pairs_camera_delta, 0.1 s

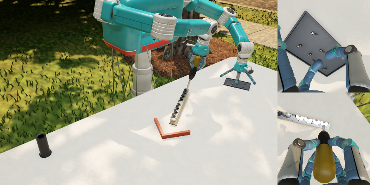R 296 -140 1257, -15 80 58, 80 -25 55, 26, tips 0 -19 123, 20 0 122, 0 20 123, -19 0 123. L 596 -68 1454, 0 85 53, -48 46 -75, 12, tips 0 13 111, 97 0 108, 0 -13 111, -96 0 108. Base. Camera 734, 0 -85 -53

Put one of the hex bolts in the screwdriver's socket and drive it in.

R: position x=-4 y=-2 z=+1 rotation rx=-1.0 ry=+1.0 rz=-1.7 grip=-15 thumb thumb_x=-2 thumb_y=+23 thumb_z=-13 index index_x=-26 index_y=+2 index_z=-16 middle middle_x=-8 middle_y=-35 middle_z=-24 ring ring_x=+34 ring_y=+2 ring_z=-23 | L: position x=+0 y=+0 z=+0 thumb thumb_x=+0 thumb_y=+0 thumb_z=+0 index index_x=+1 index_y=+0 index_z=-1 middle middle_x=+0 middle_y=+0 middle_z=+0 ring ring_x=+0 ring_y=+0 ring_z=+1 | base forward=+0 left=+0 turn_left=+0.0
